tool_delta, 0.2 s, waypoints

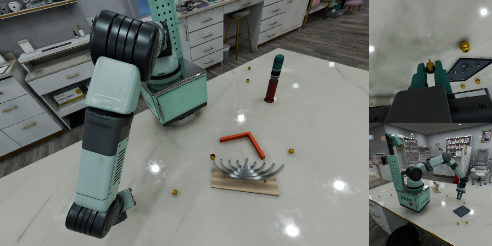R -277 524 220, -20 86 46, -92 0 -39, 17. Camera 1330, -10 68 72, 99 15 0

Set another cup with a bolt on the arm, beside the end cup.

R487469473497512492497
